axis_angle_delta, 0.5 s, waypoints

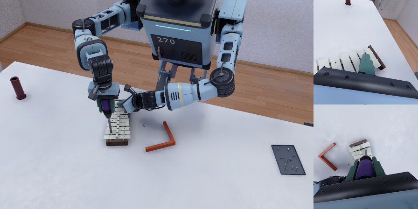R 627 -132 173, 1 1 -100, 26 -96 0, 38. L 452 -167 45, -21 -82 -53, -97 25 -1, 0. Base. Camera 1372 341 965, -70 -25 -67, -33 94 0

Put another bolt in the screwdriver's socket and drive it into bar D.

right position: 0.1 -0.2 -0.8; rotation: -0.90 0.44 -0.05 0.7; gripper: 0.1
left position: 0.0 0.1 -0.9; rotation: 0.99 0.11 -0.08 1.0
